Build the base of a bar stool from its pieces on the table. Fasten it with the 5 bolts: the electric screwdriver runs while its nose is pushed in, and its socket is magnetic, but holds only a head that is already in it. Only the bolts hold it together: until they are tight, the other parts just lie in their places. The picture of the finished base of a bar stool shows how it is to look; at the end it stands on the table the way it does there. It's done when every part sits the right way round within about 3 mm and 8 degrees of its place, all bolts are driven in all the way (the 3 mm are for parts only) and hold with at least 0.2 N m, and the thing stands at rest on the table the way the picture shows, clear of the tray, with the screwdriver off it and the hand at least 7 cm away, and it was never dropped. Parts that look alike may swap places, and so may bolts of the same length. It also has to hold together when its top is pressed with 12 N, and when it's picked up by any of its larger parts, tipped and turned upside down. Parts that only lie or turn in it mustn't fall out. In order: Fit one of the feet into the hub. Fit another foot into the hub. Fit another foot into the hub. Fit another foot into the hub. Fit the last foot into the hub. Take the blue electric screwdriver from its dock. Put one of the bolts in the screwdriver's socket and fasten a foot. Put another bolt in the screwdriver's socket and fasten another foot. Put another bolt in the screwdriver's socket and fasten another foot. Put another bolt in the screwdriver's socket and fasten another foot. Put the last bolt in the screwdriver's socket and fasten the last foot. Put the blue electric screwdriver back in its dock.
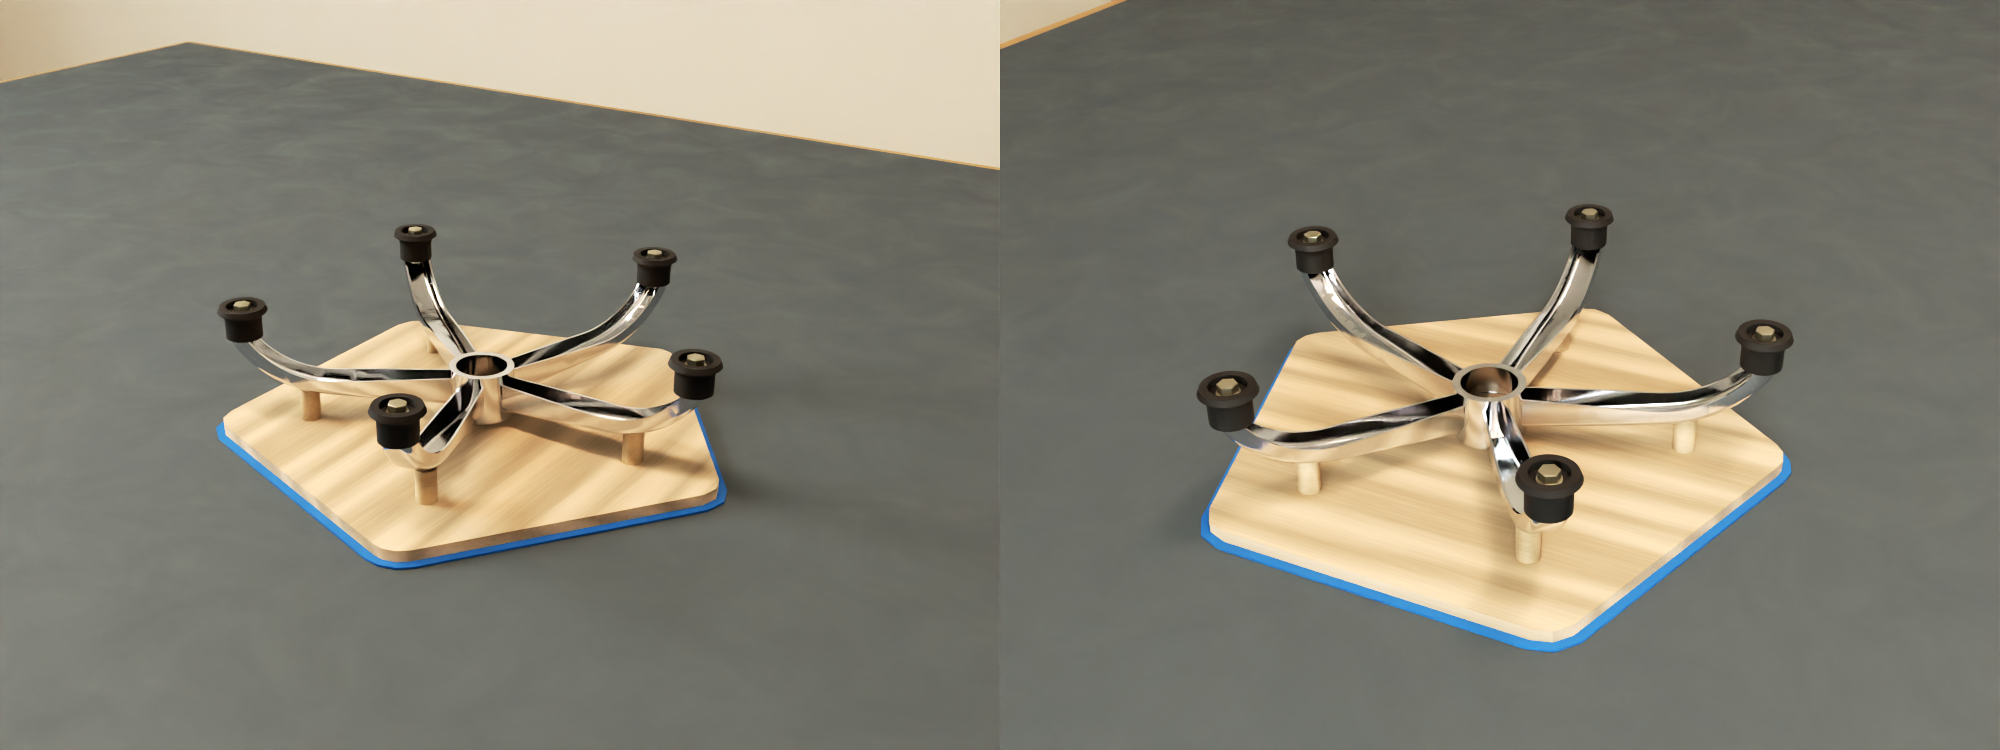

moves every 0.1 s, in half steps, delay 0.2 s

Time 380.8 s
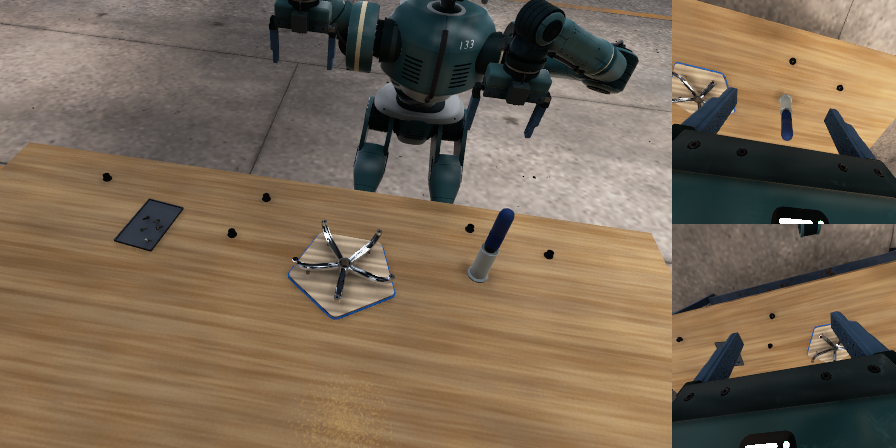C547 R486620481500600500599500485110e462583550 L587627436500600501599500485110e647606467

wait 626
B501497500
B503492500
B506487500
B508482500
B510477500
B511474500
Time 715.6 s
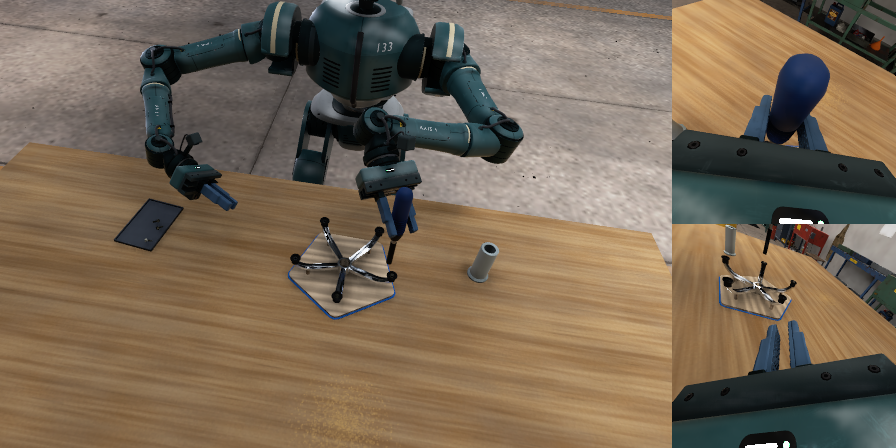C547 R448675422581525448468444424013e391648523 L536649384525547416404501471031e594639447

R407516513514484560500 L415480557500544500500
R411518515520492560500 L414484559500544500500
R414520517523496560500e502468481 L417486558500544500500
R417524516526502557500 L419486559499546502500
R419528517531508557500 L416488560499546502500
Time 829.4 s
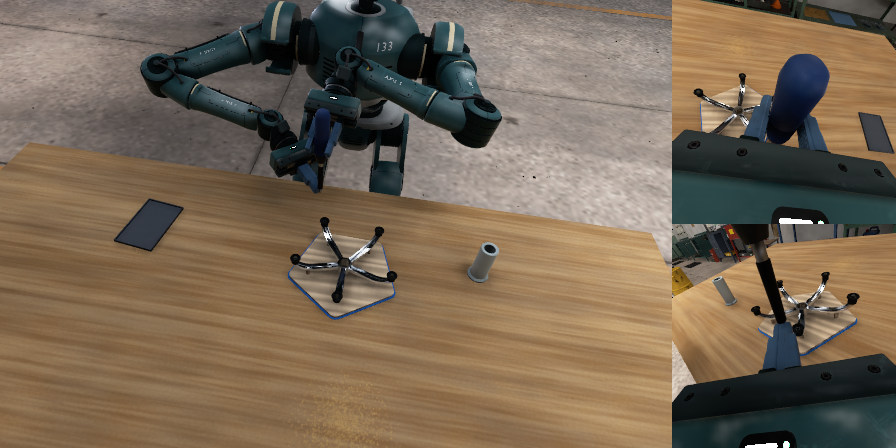C547 R498675437558525422419501441000e397646505 L496642430472546416405501532031e578629445

hold
hold
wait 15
R500500500500500500514
R500500500500500500513
hold
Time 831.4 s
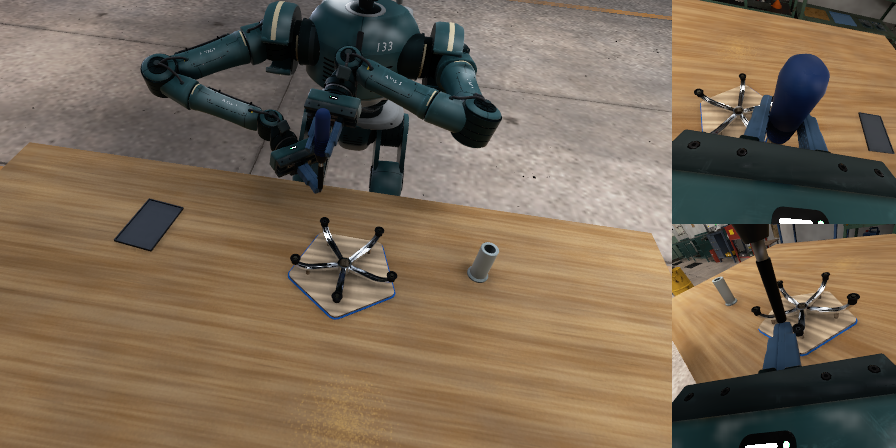C547 R498675437558525422420501441000e397646505 L496642430473546416405501531031e578629445

hold
hold
L500496500
L500492500
L502488501
L502484501
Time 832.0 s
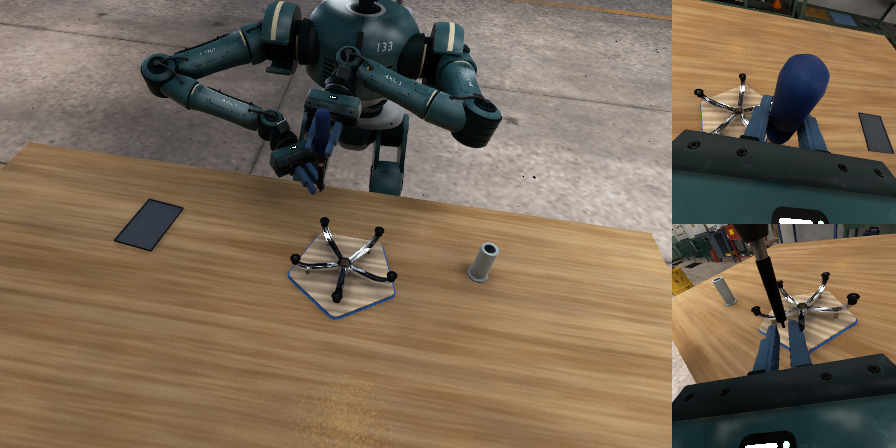C547 R498675437558525422420501441013e397646505 L496642430473546416405501531031e578629445

L500480500500502500500
L498480499500506500500
R499500502500498500500 L498486495500512500500
R497500505500496500500 L499494488500520500500
R492502512500490500500 L501506483500530500500
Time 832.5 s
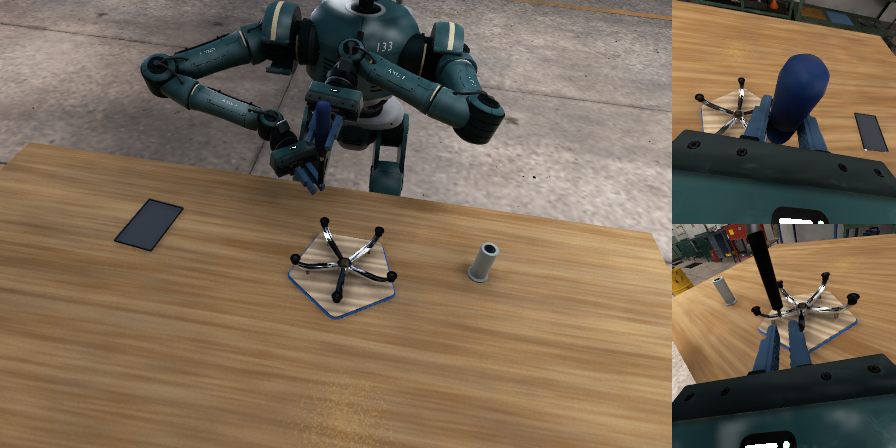C547 R498675438558525422420501440013e397646505 L496637430470546417406501534031e579627445

R486502520500480500500 L502518477500538500500
R477504529500472500500 L501526474499542502500
R471506537498466499500 L500534476501544503500
R469508541499462497500 L501538480502544501500
R467508542500462500500 L501540485500542500500
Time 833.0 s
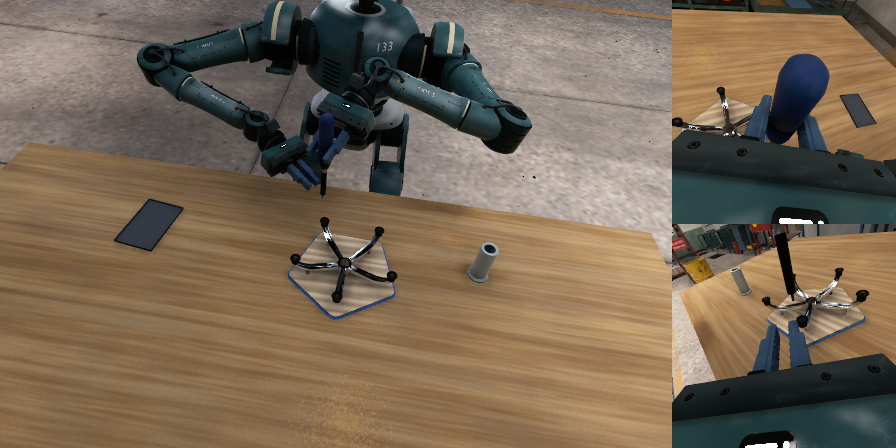C547 R495675442568525431429501430013e393644513 L496641425448546428419501559031e596633447

R470506539500466500500 L499536493500534500500
R476502533498470499500 L499530497500526500500
R483500523498478499500 L500520500500516500500
R492498512498488499500 L502512501
R497498505 L501504503500502500500
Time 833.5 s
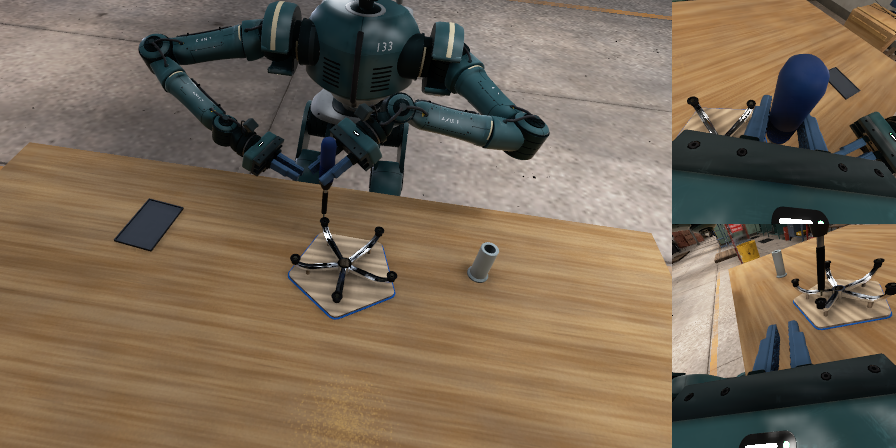C547 R486677453588523458457500410013e389645529 L496651421425546452446500584031e610640452

R499500502
hold
hold
hold
L500498500
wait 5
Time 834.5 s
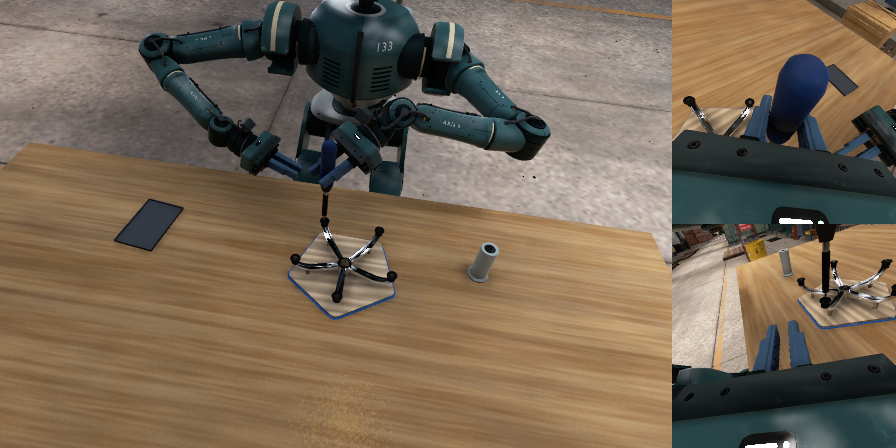C547 R485677454589523461460500408013e389645530 L496652422424546453447500585031e611641453

hold
hold
hold
hold
hold
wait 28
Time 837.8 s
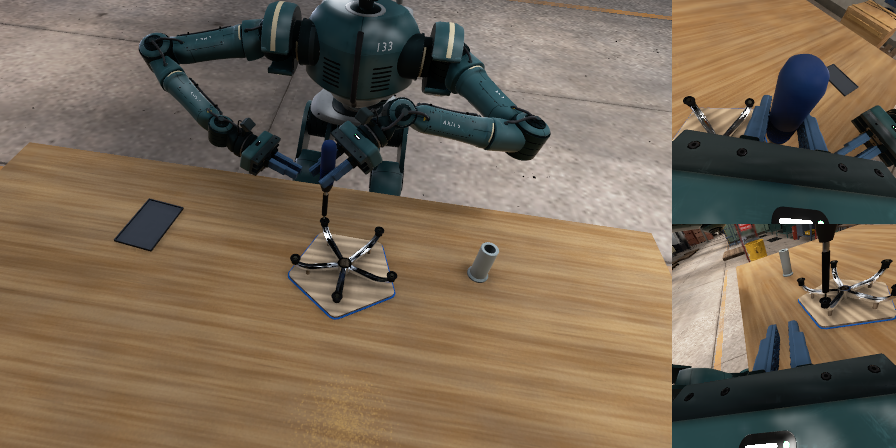C547 R485677454589523461460500408013e389645530 L496652422424546453447500585031e611641453

hold
L500500500
L500502500
L502504501
L503506499
L503506499
L502504501
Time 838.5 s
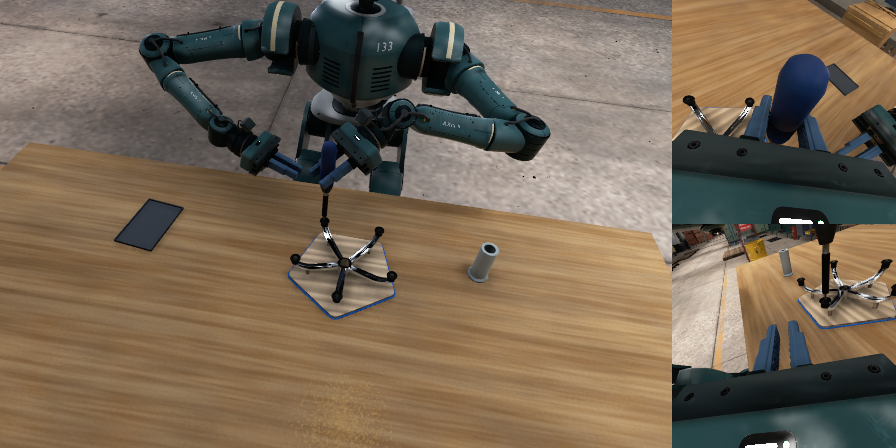C547 R485677454589523461460500408013e389645530 L496653421424546453447500585031e611641453

L502504501
L502506501
hold
L500502500
hold
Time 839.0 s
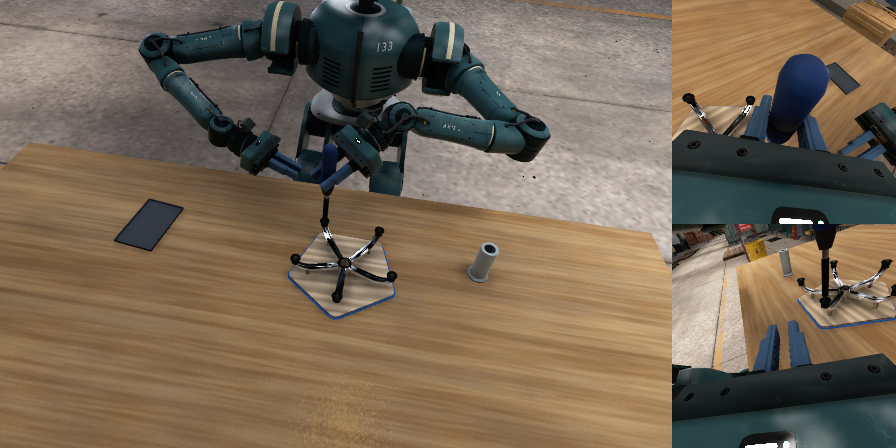C547 R485677454589523461460500408013e389645530 L497655421424546453447500585031e612642453

hold
hold
Le502490501
hold
hold
hold
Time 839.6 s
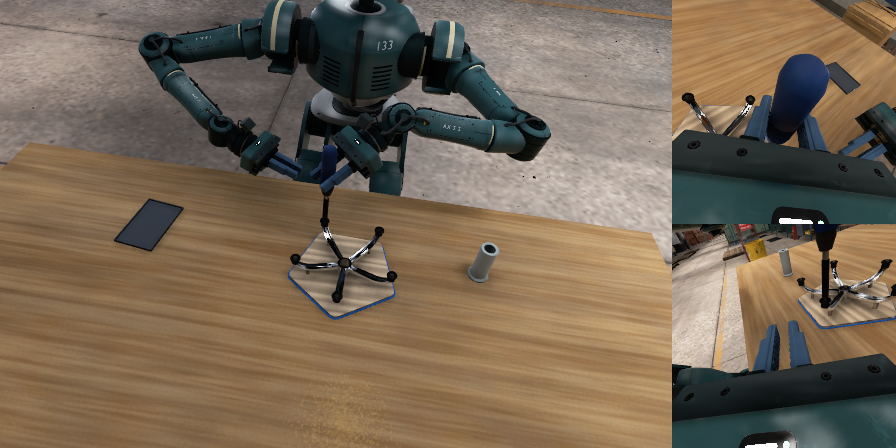C547 R485676454589523461460500408013e389644530 L497655421424546453447500585031e612641453

hold
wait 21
L500500500
L500506500
L500512500
L500512500
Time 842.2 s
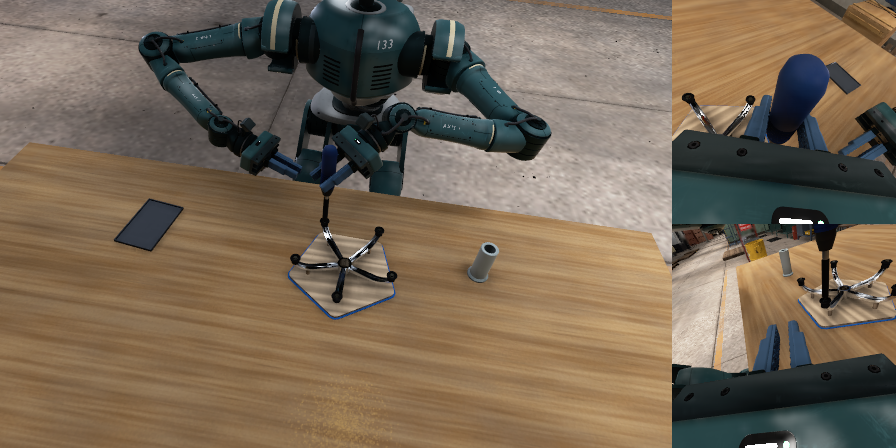C547 R485677454589523461460500408013e389644530 L497655421424546453447500585031e612641453

L501514498
L499516497
hold
L499512497
L499514497
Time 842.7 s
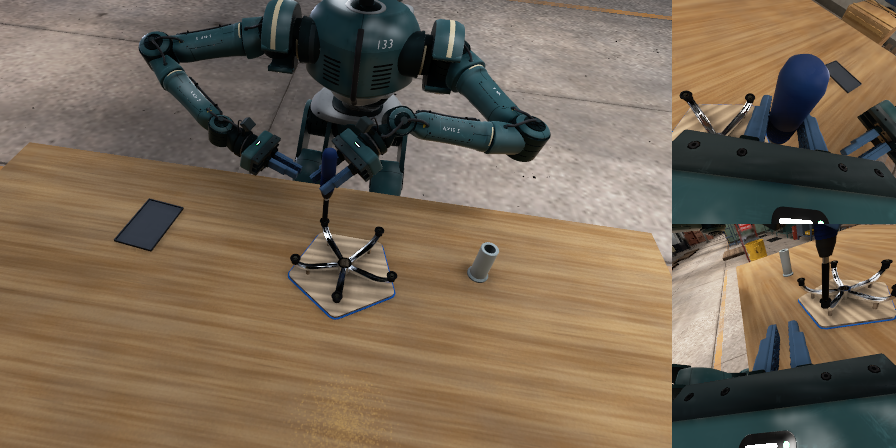C547 R485676454589523461460500408013e389644530 L497657421424546453447499585031e612642454

hold
L499514497
L499514497
L499514497
L499516497
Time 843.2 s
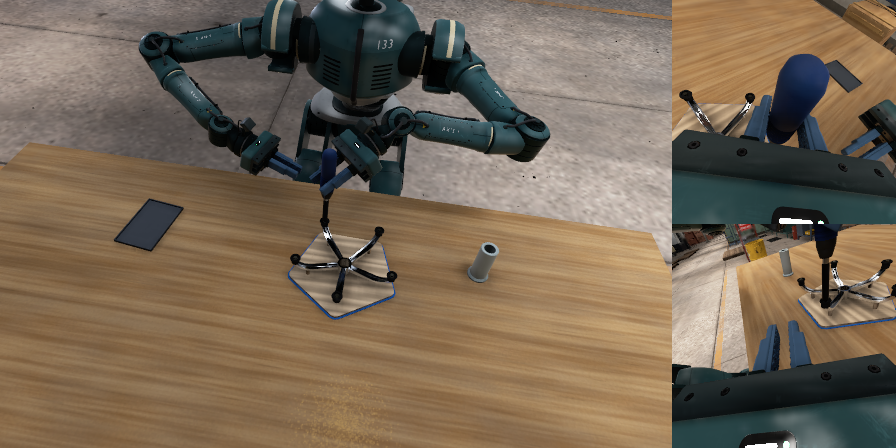C547 R485676454589523461460500408013e389644530 L497658421424546453447500585031e612642453

hold
hold
hold
L499516497
hold
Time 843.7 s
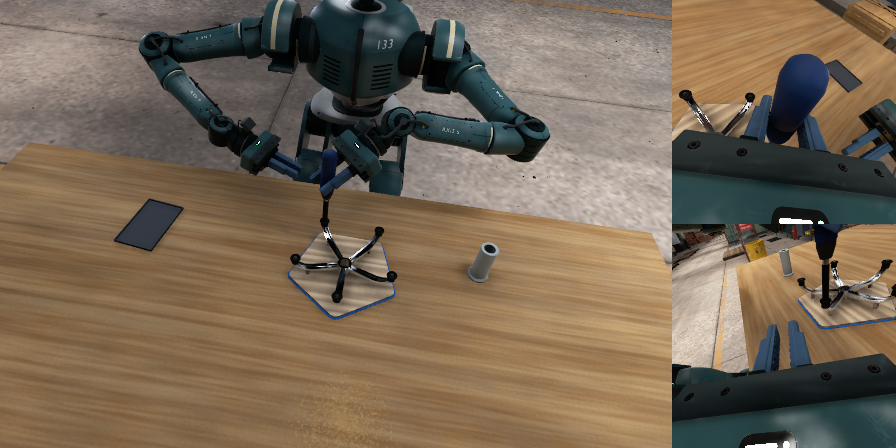C547 R485676454589523461460500408013e389644530 L497658421424546453447500585031e612643454

hold
hold
L499516497
hold
hold
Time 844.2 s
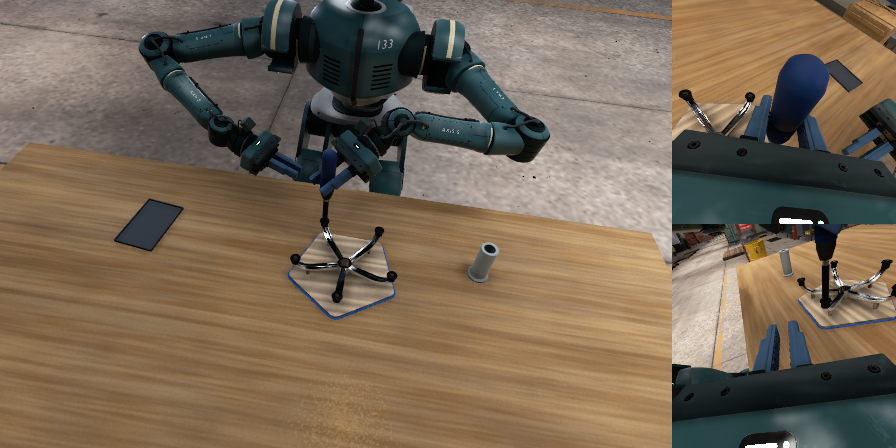C547 R485676454589523461460500408013e389644530 L497658421424546453447500585031e612643454

L499516497
hold
L499516497
hold
hold
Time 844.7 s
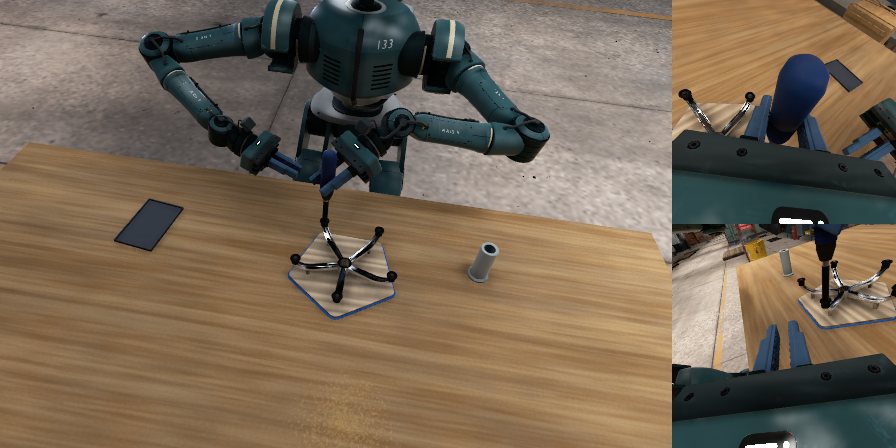C547 R485676454589523461460500408013e389644530 L497658421424546453447500585031e612643454

L499516497
hold
hold
hold
Le504470497
hold
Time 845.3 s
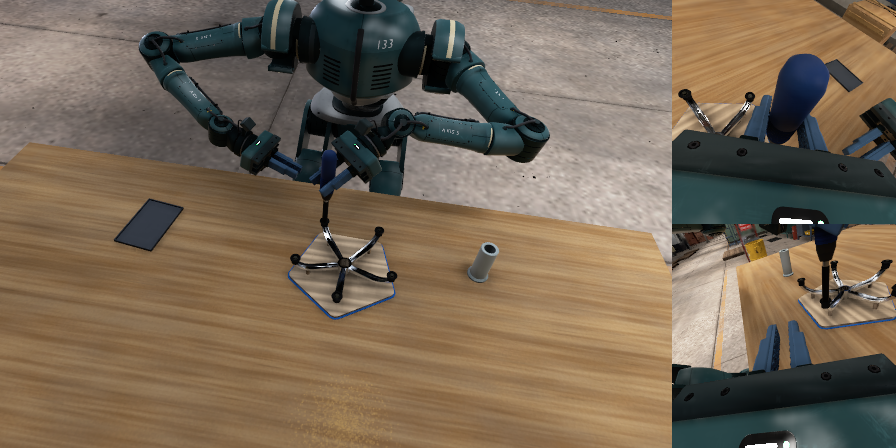C547 R485676454589523461460500408013e389644530 L497658421424546453447500585031e612643454

hold
hold
hold
hold
hold
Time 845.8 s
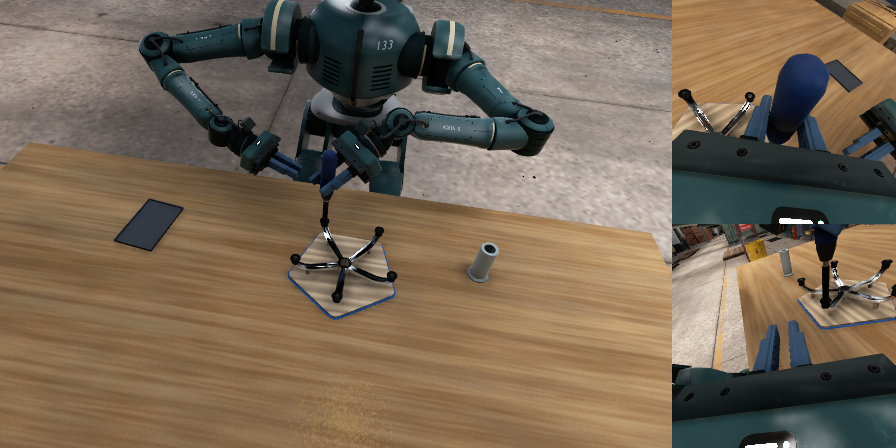C547 R485676454589523461460500408013e389644530 L497658421424546453447500585031e613638453

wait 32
L499512497
L499508497
L499500497
L501492498
L500482500
L504472500500498500500
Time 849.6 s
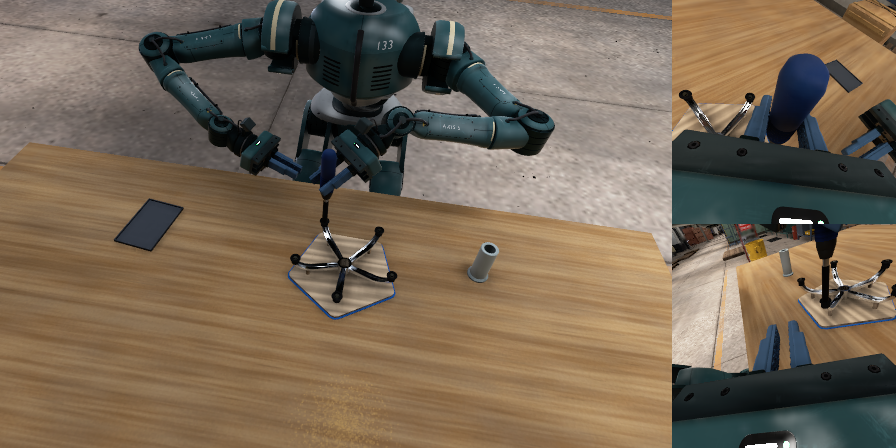C547 R485676454589523461460500408013e389644530 L497657421424546453447500585031e613638453

L514464498500494500500
L529468494500488500500
L553466490500482500500
L574466484500476500500
L588470478500470500500
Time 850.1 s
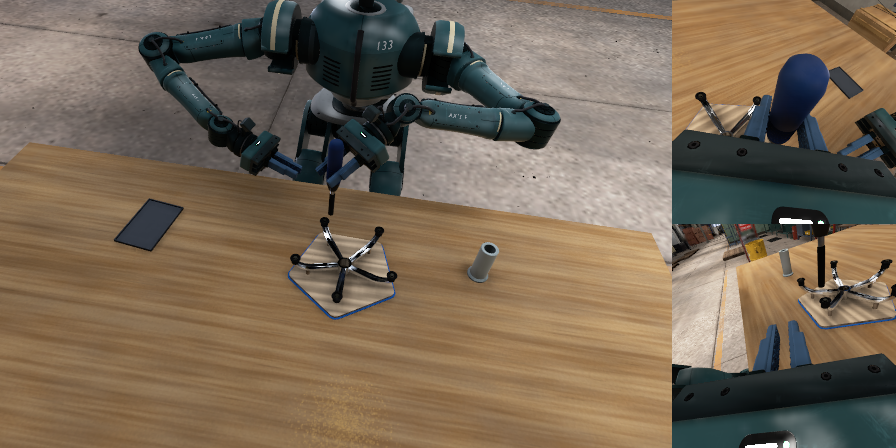C547 R485676454589523461460500408013e389644530 L501650420428546448442499581031e614634454

L597476473500468500500
L601482469500466500500
L602488467501466498500
L607490467501466498500
L608490469500466500500
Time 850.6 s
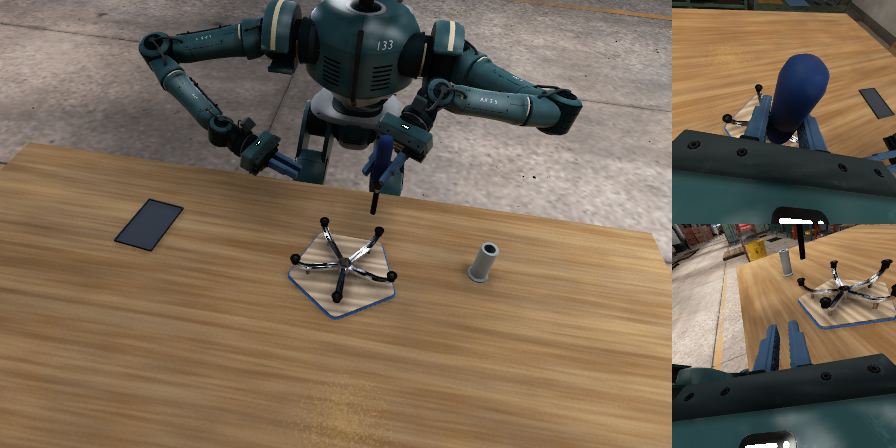C547 R485676454589523461460500408013e389644530 L527643413446546430420499561031e628630463

L607486471500466500500
L602484471500466500500
L601486470500466500500
L604490472501466498500
L608492474501466498500
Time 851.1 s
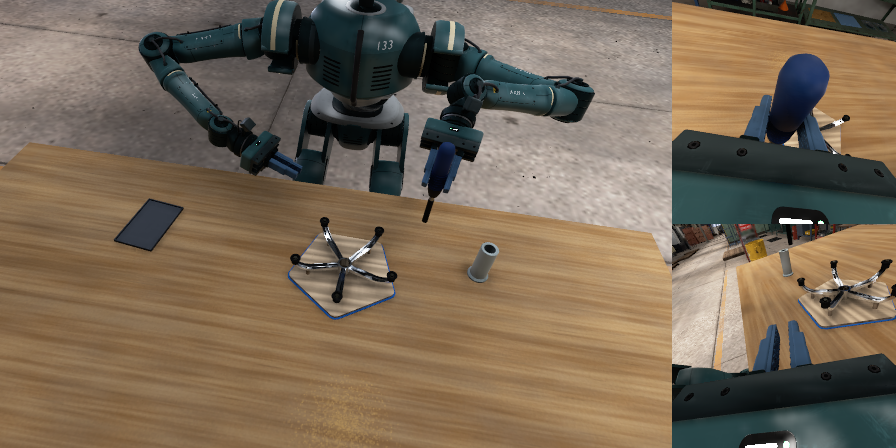C547 R485676454589523461460500408013e389644530 L556640404471547416405499532031e640630475

L605496475498466499500
L600506477500468500500e519498534
L586520481500470500500
L563536488500474500500
L540552495500482500500
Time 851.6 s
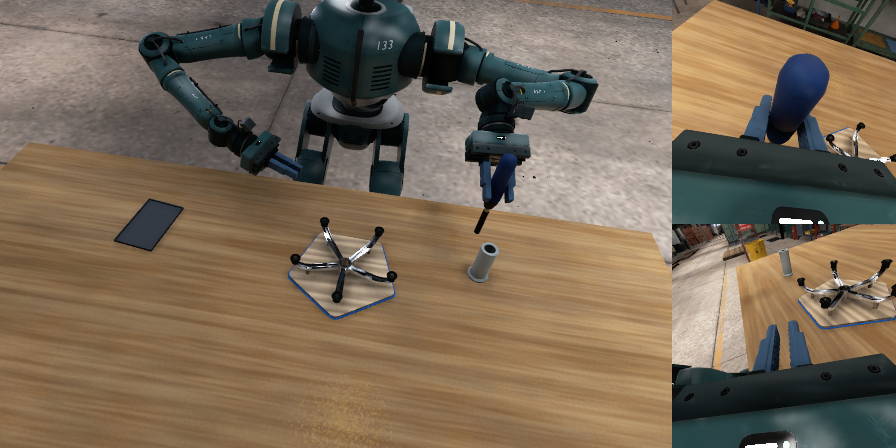C547 R485676454589523461460500408013e389644530 L582640398496547412400500504031e646630485

L521558497500490500500
L508562497
L501558498500498500500
L500554500
L497546501
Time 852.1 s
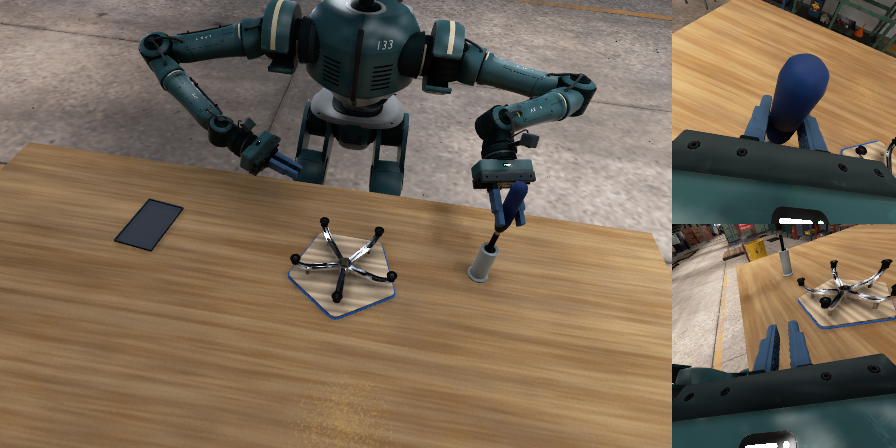C547 R485677454589523461460500408013e389644530 L593655395509547412401500489031e648633488

L499540502
L499528502
L500514500
L500504500
hold
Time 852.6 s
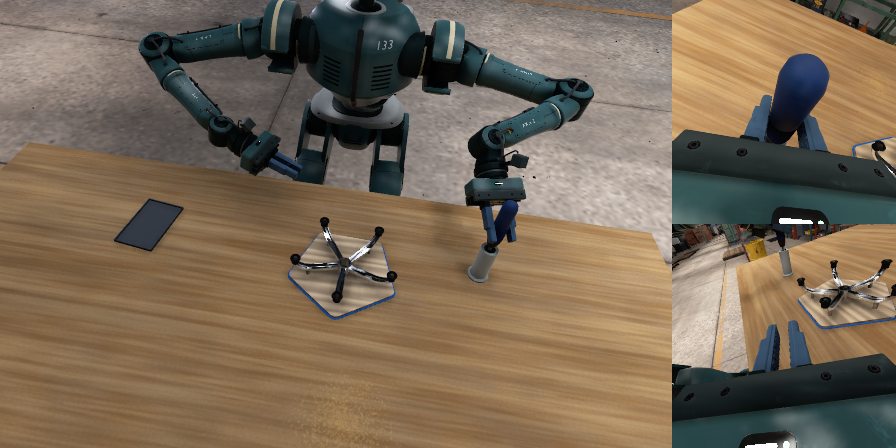C547 R485676454589523461460500408013e389644530 L593666395510547412401499489031e648636488

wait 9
L500500500
L502504501
L504508502
L506510501
L504510500
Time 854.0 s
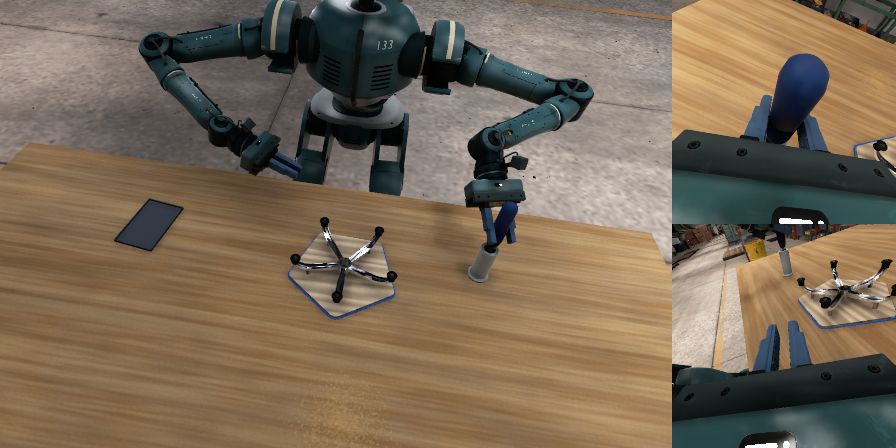C547 R485677454589523461460500408013e389644530 L593667395510547412401499489031e648636488

L502510501
L500510500
L500498500
hold
hold
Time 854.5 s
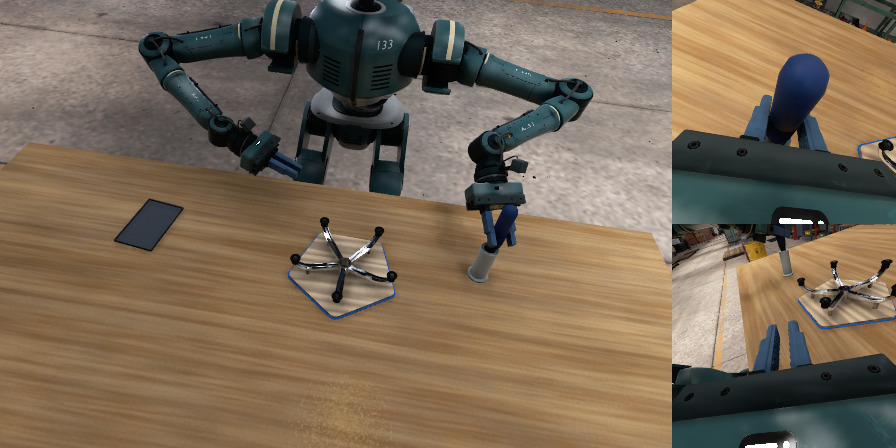C547 R485676454589523461460500408013e389644530 L594669395510546412401500489031e648637489

hold
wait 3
L499500502
L499504502
L500506500
L500510500
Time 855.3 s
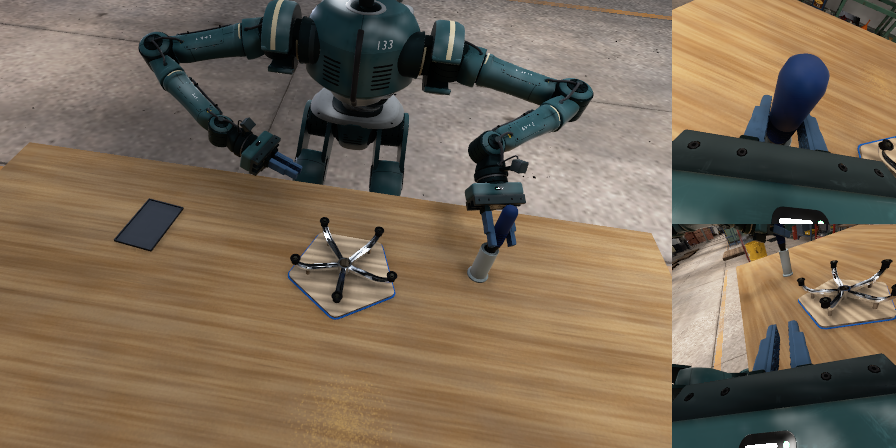C547 R485676454589523461460500408013e389644530 L594669395510547412401499489031e648637489

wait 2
L500508500
hold
L502508501
L503506499
L501508498
L499506497
hold
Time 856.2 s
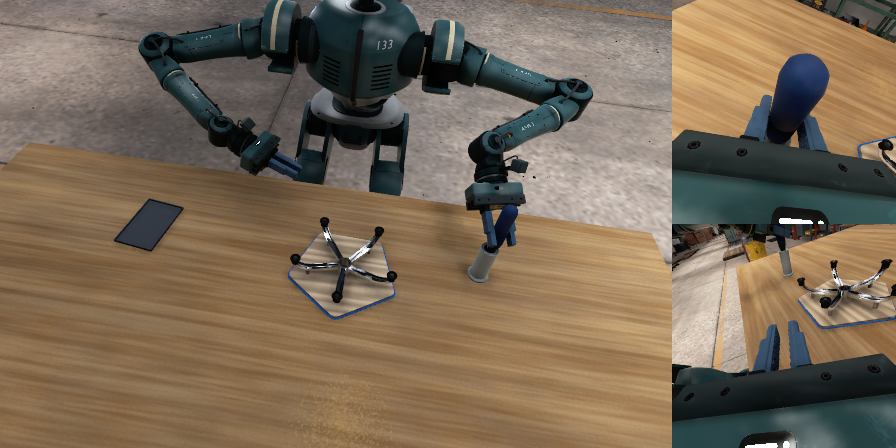C547 R485677454589523461460500408013e389644530 L594669395509546412401499489031e648637489

L498508499
L497506501
hold
L499508502
L498508504
L500508504
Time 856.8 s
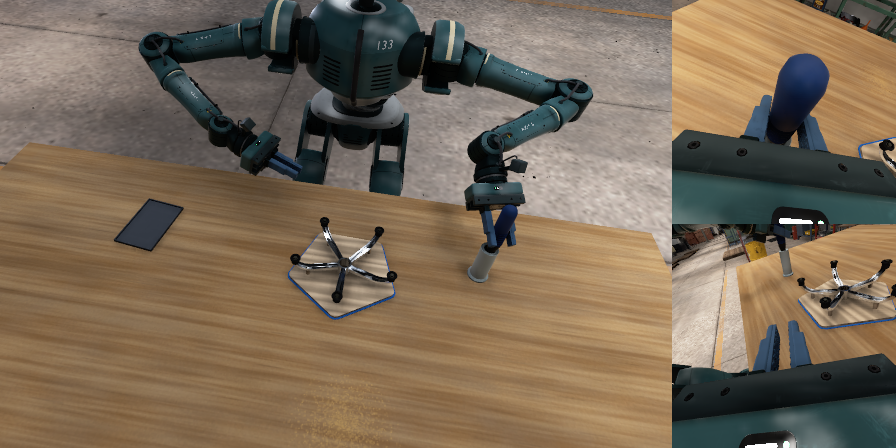C547 R485676454589523461460500408013e389644530 L594669395510546412401500489031e648637489

hold
L503508504
L504508502
hold
L504508500
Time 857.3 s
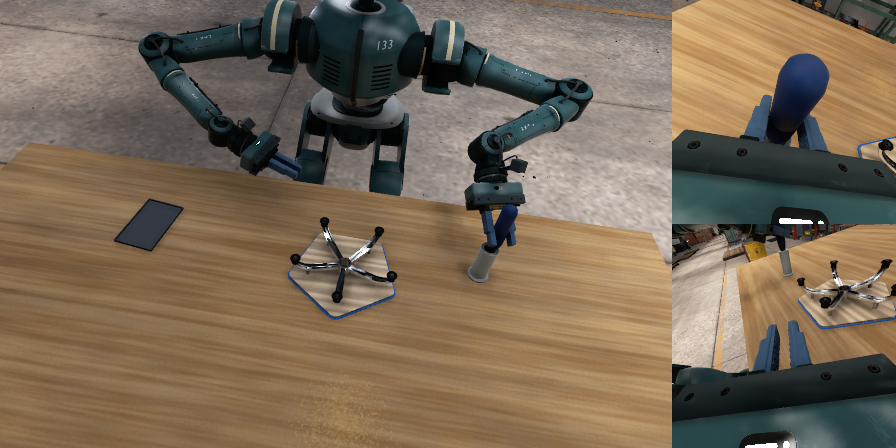C547 R485677454589523461460500408013e389644530 L594669395509546412401499489031e648637489

hold
L505508498
L504508495
hold
L503506495
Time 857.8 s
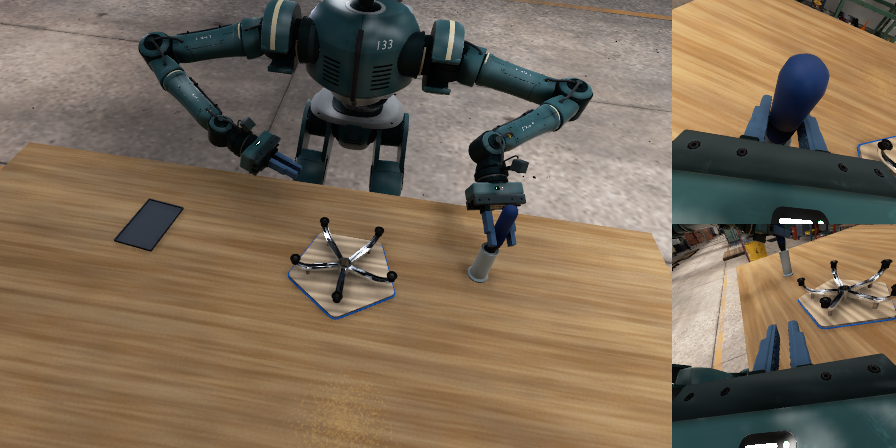C547 R485676454589523461460500408013e389644530 L594669395509547412401499489031e648637489

hold
L500506496
L497506496
L496506498
L496506500
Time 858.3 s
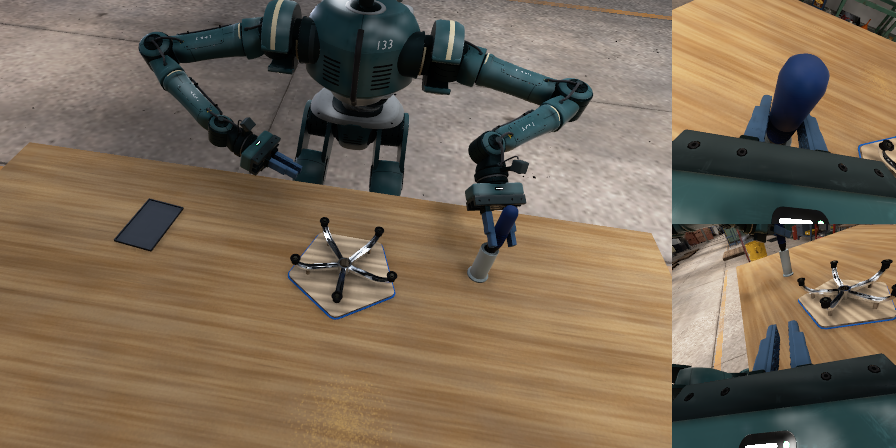C547 R485676454589523461460500408013e389644530 L594669395510547412401500489031e648637489

L498500499
L501500498
L501504498
L501506498
L503508499
L503506499501500498500
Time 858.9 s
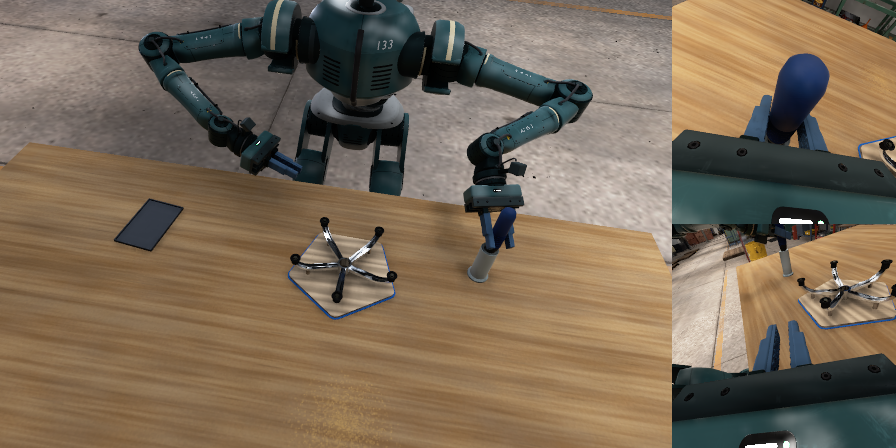C547 R485676454589523461460500408013e389644530 L593670395509547412401499489031e648637488

L503504499
L503504499
L502506501502500501500
hold
L503506499
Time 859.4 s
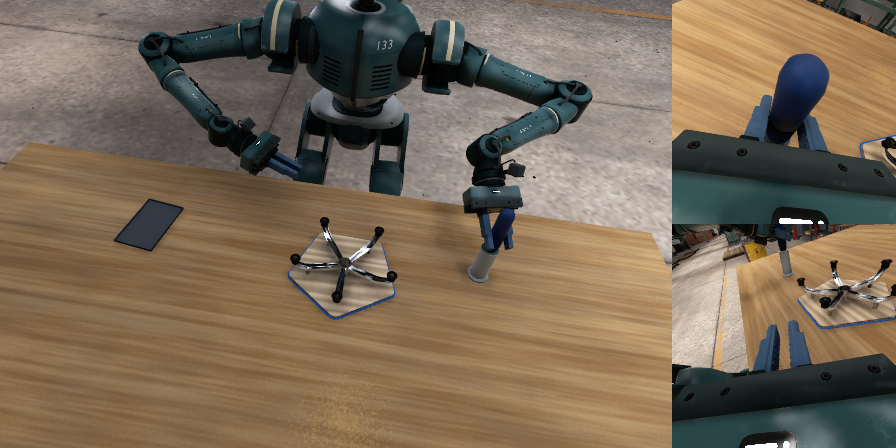C547 R485676454589523461460500408013e389644530 L593671395509548413401500489031e648638488

L502508501
hold
hold
L500508500
L500508500502498501500
L500500500500500500500
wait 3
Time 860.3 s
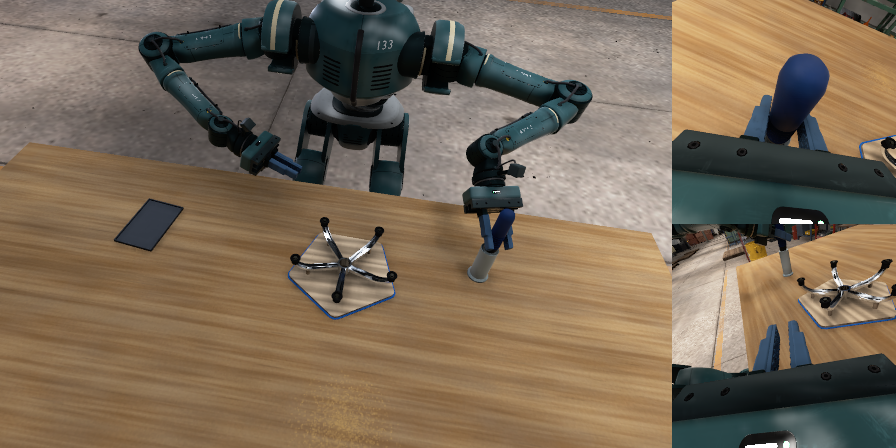C547 R485676454589523461460500408013e389644530 L593672395509548413401499489031e648638488

hold
hold
L500500500500500500519
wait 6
L498498504
L497494512
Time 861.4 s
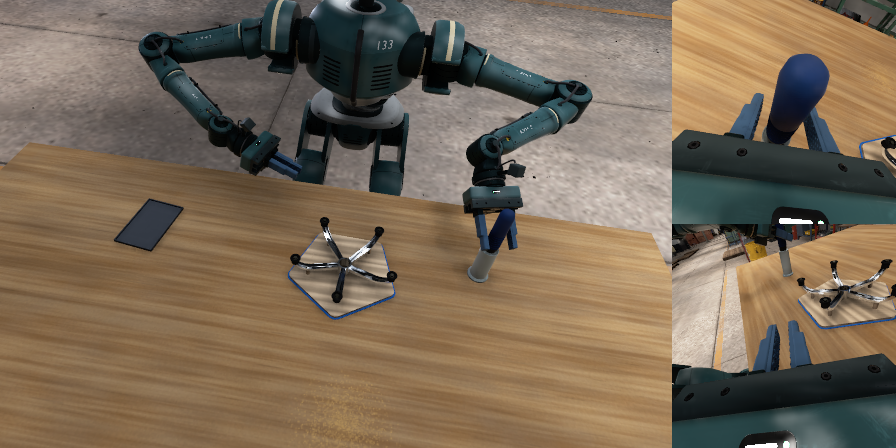C547 R485676454589523461460500408013e389644530 L593672395509548413401499489050e648638488

L497486525
L495478538
L496474547
L495472548
L494478541
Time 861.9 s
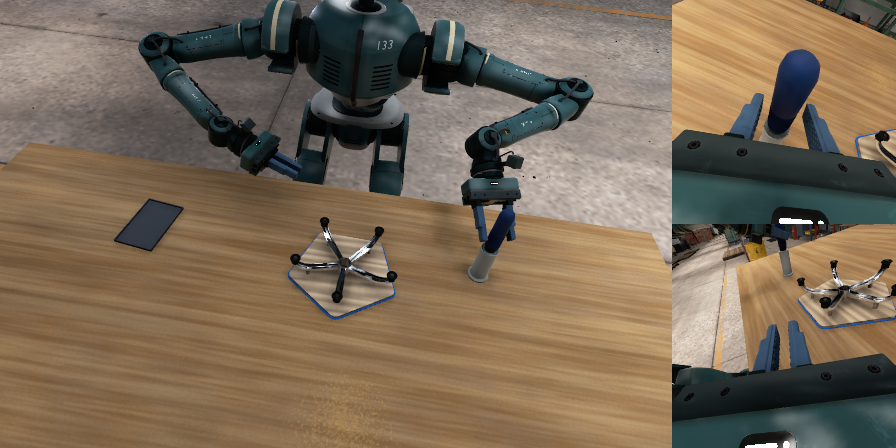C547 R485676454589523461460500408013e389644530 L592669400509548413401499489050e649637491

L495488529
L500496513
L500498504
hold
hold
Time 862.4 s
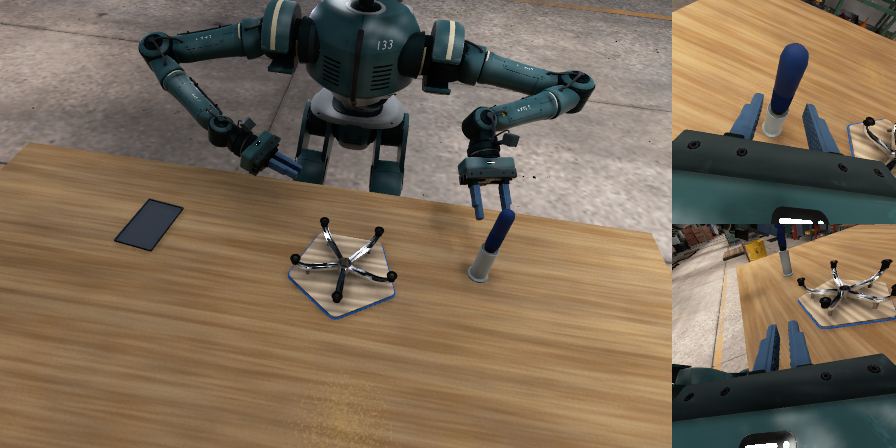C547 R485677454589523461460500408013e389644530 L591664410509548413401499489050e651635495

hold
hold
hold
hold
hold
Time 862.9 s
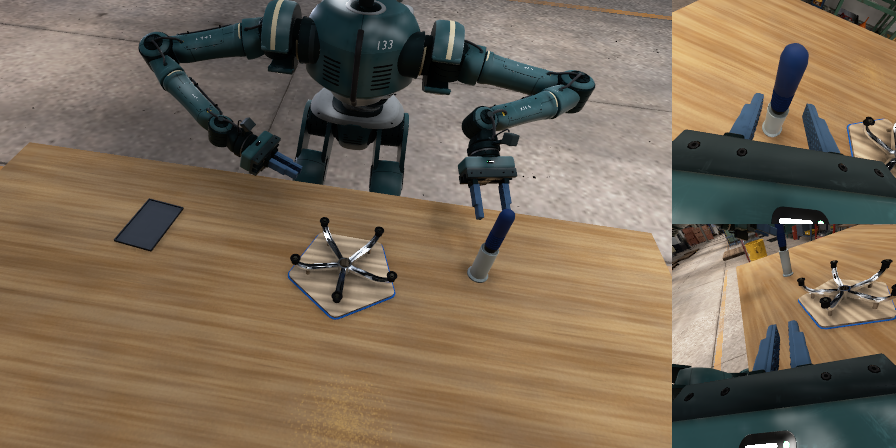C547 R485676454589523461460500408013e389644530 L591664410509548413401499489050e651635495

hold
hold
hold
hold
hold
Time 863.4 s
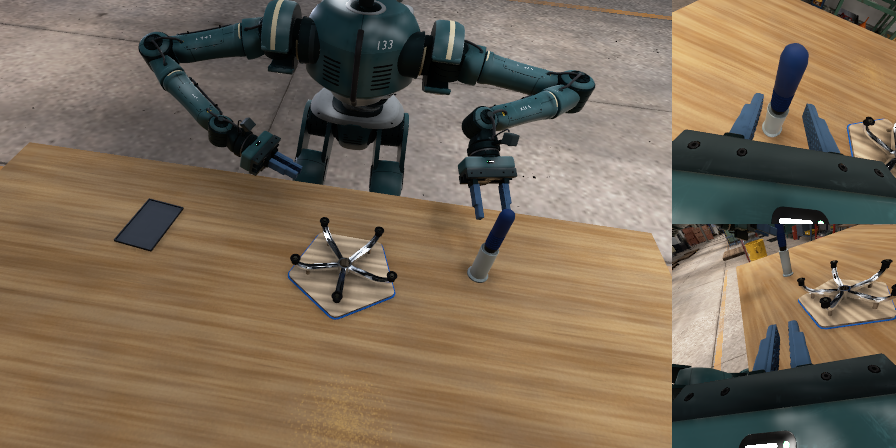C547 R485676454589523461460500408013e389644530 L591664410509548413401499489050e651635495

done
